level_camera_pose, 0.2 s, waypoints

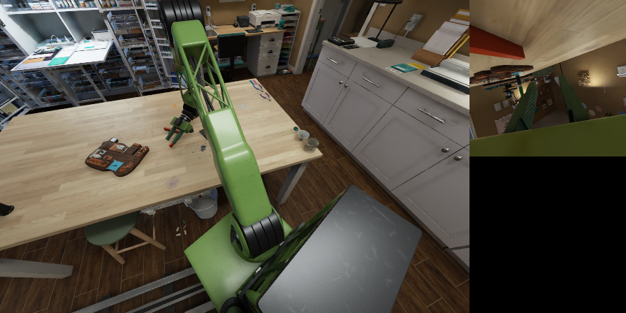R -362 639 622, -48 38 -79, 85 0 -52, 40. Base. Camera 710, 0 78 63, 100 0 0
R409660405452538421585500448040 B500500500

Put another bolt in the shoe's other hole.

R410660405452538421585500448040 B490477438
